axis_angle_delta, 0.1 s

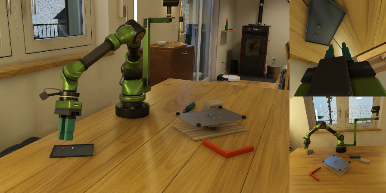R 34 -537 838, 9 -32 -94, 94 -29 19, 28. Camera 716 -1305 1244, -43 87 -26, 90 45 1

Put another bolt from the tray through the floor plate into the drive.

position: -3.0 1.8 -0.6; rotation: 0.65 0.59 0.48 8.3
